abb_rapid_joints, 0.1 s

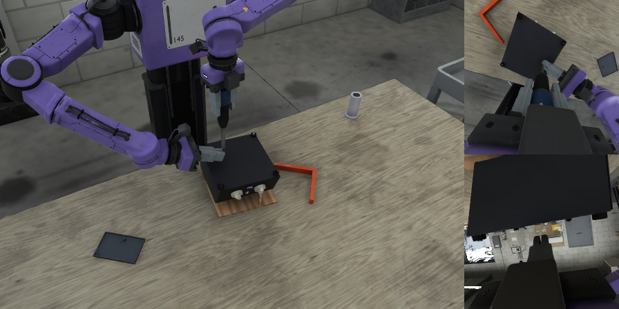R joints 74 65 74 111 -6 -33 83, 451 -93 149, 15 92 -35, -99 16 0, 2. L joints 117 3 76 81 -31 -99 112, 454 -81 310, 0 0 -100, 14 -99 0, 34. Torso joints 767. Base. Camera 1193 -460 919, -64 35 -68, 48 88 1
T_ROB_R: MoveAbsJ [74.5,65.3,73.8,110.8,-6.2,-32.7,82.6], vmax, fine, tool0;
T_ROB_R: g_MoveTo 1.9;
T_ROB_L: MoveAbsJ [116.9,2.7,75.5,81.2,-30.7,-99.3,111.7], vmax, fine, tool0;
T_ROB_L: g_MoveTo 34.2;
Set_torso [767.3];
Set_base [0.0,0.0,0.0];

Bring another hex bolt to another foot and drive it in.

T_ROB_R: MoveAbsJ [74.4,65.4,73.8,110.9,-6.2,-32.6,82.5], vmax, fine, tool0;
T_ROB_R: g_MoveTo 2.4;
T_ROB_L: MoveAbsJ [116.9,2.6,75.1,81.4,-31.0,-98.5,113.1], vmax, fine, tool0;
T_ROB_L: g_MoveTo 0.0;
